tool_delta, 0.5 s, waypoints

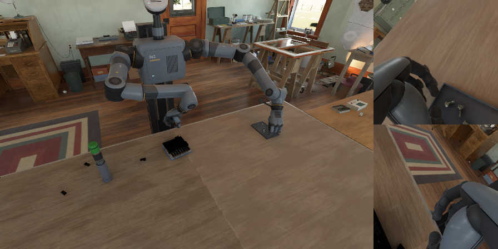R -91 654 850, 0 100 0, -86 0 52, 8, tips 17 29 108, 25 63 109, 6 44 75, -13 40 67. L 484 698 837, -1 100 0, 12 0 99, 5, tips 17 -31 108, 25 -61 109, 6 -44 75, -13 -40 67. Base. Camera 722, -1 60 80, 100 2 0

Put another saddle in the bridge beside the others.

R494473533500501467500t500500500i500500500m500500500r500500500 L500500500500499501499t500500500i500500500m500500500r500500500 B500500500
